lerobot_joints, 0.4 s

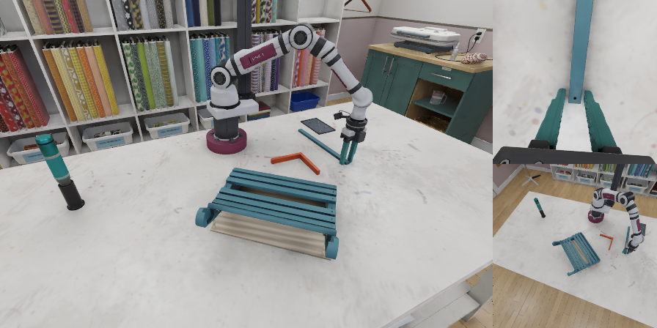R joints -48 56 79 -14 53 33, 322 361 13, 0 0 -100, -2 100 0, 28. Camera 926 -336 564, -75 35 -56, 42 91 0
{"j1.pos": -48.3, "j2.pos": 56.1, "j3.pos": 78.9, "j4.pos": -14.2, "j5.pos": 52.7, "j6.pos": 33.1, "grip.pos": 35}

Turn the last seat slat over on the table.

{"j1.pos": -48.3, "j2.pos": 56.2, "j3.pos": 78.7, "j4.pos": -14.2, "j5.pos": 52.7, "j6.pos": 32.6, "grip.pos": 22}
